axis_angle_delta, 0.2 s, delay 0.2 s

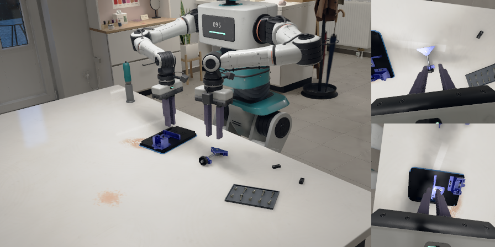R 427 17 79, 0 0 -100, 98 20 0, 15. L 417 282 110, 4 1 -100, -25 97 0, 34. Base. Camera 1251 1300 703, -53 -76 -38, -80 59 -6

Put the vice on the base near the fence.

right position: -0.1 -6.4 3.9; rotation: -0.53 0.85 -0.02 0.2
left position: -0.1 -2.3 -3.3; rotation: -0.15 -0.74 0.65 1.5; gripper: 3.0
base: 0.0 0.0 0.0
